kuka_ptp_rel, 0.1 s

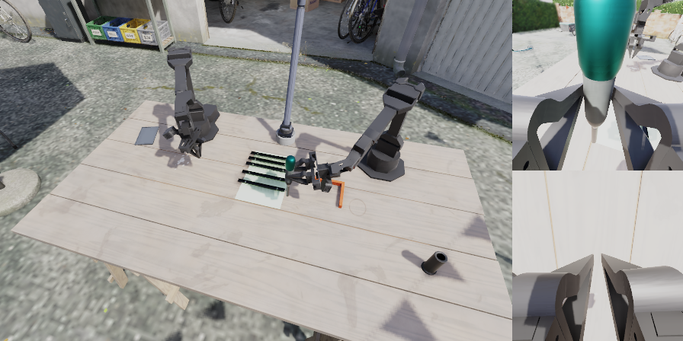R joints 25 -5 114 7 67 108, 349 -309 890, 1 13 -99, 100 7 2, 9. L joints 29 9 110 97 46 64, 428 100 977, 23 -94 -26, -97 -24 1, 29. Camera 1066 196 1683, -64 -22 -73, -29 96 -3

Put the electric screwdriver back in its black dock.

R: PTP_REL {A1 -1.35, A2 -1.44, A3 0.66, A4 -1.78, A5 1.61, A6 -0.56}
L: PTP_REL {A1 -2.66, A2 -1.28, A3 1.14, A4 -0.31, A5 0.07, A6 0.23}
L: GRIP(19.0)
